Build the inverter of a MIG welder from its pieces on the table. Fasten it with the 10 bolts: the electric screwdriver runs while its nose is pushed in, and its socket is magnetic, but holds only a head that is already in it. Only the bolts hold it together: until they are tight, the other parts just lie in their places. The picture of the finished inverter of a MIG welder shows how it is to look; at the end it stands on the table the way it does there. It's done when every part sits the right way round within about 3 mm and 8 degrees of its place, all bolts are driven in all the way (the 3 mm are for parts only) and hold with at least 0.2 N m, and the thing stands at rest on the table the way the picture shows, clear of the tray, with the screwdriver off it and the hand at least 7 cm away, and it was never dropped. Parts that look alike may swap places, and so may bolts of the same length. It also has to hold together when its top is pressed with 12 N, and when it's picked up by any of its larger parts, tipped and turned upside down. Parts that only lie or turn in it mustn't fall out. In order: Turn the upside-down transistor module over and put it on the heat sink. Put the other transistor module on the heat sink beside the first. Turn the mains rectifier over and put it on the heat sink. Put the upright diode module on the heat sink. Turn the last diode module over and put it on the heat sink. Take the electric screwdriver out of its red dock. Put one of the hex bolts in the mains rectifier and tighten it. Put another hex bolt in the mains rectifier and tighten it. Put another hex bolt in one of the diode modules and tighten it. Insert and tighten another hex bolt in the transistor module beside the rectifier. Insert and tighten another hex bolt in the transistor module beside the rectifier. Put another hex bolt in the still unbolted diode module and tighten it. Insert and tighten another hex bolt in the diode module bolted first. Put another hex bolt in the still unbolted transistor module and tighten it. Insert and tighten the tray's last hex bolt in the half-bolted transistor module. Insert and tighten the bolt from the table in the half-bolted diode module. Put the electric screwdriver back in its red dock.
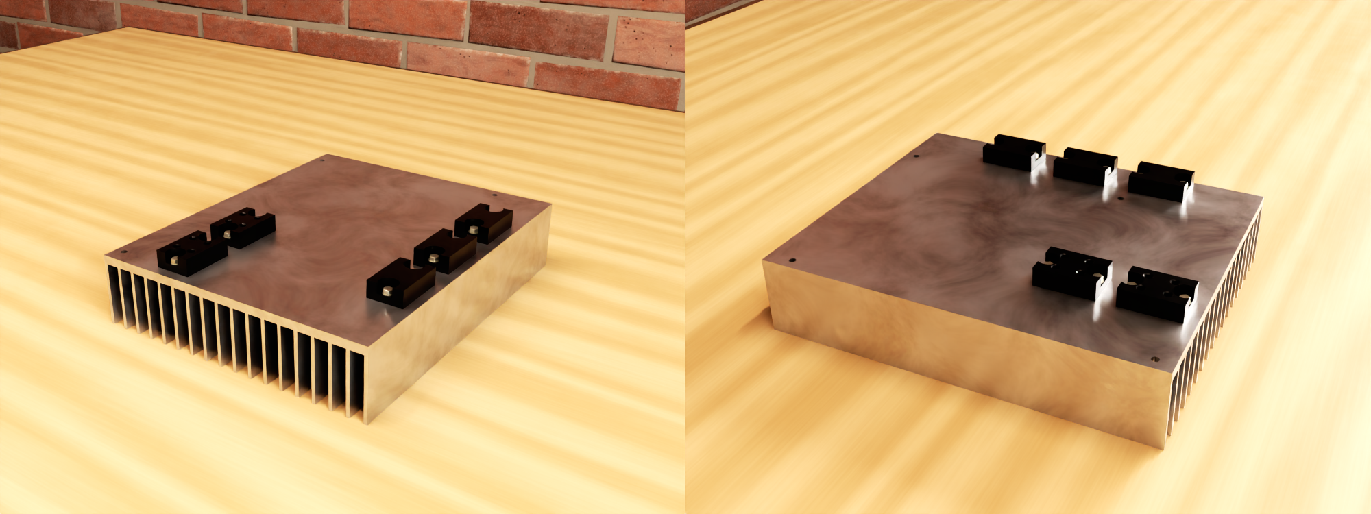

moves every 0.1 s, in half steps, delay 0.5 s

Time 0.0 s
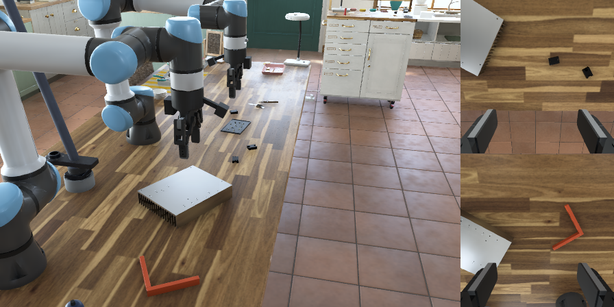C527 R475615480500600499476499403085 L505621600500600499524501597085

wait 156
L500504502500502500460
L499512504500508500460
L501526506500518500463
L500540508500530500500
L499558512500542500500
L501574515500554500500
L502586519500562500500
L501590521500566498500
L501594521500568498500
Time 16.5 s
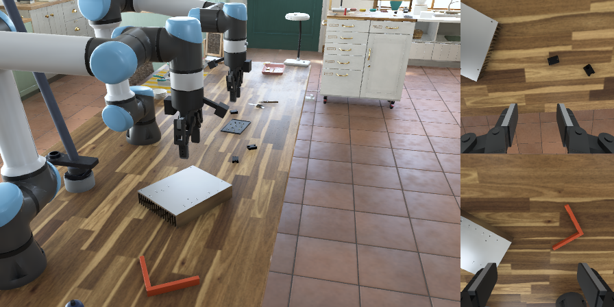C527 R475615480500600499476499403085 L505625601500600499534501594044

L499594520500568498500
L497594524500568500500
L497592524498564498500
L497586522498556498500
L499570514500544498500
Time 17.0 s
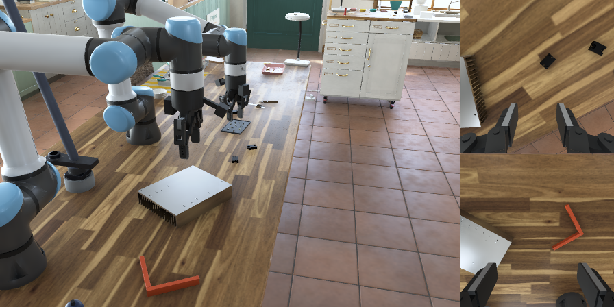C527 R475615480500600499476499403085 L506647605500600500578500562044

L502550509500530498500
L503532505500514498500
L502516502
L500506502500500500500
hold
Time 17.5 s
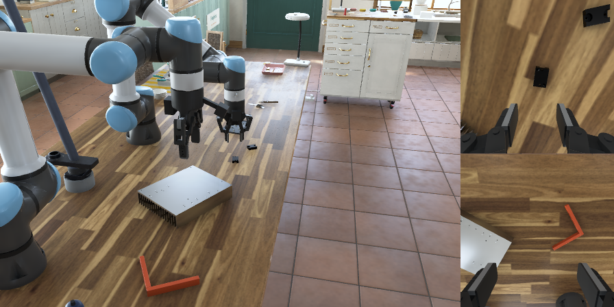C527 R475615480500600499476499403085 L505671611500600499600500508044

L500500500
hold
hold
hold
hold
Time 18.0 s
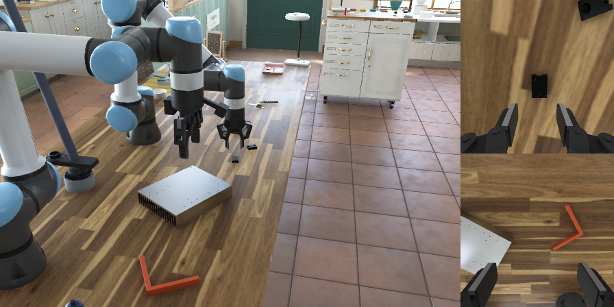C527 R475615480500600499476499403085 L506677612500600499600500498044

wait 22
L500500500500500500496
L500502500506500499500
L502506500513500499500
L500512498525500499500
L501516496539500501500
L502520492551500499500
L502524492562500500500
L503528495560502499500
L503532495554502498500
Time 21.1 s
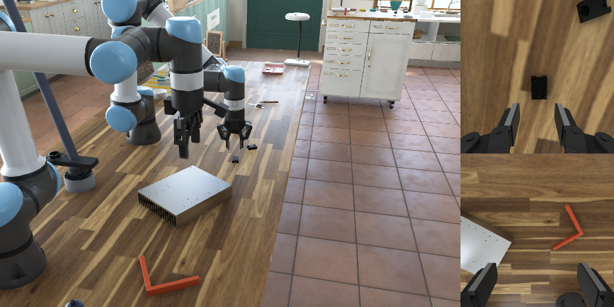C527 R475615480500600499476499403085 L506678612501600504600499499040

L503530497537500498500
L502526498520500501500
L500518500508500500500
L496514499
L498508498
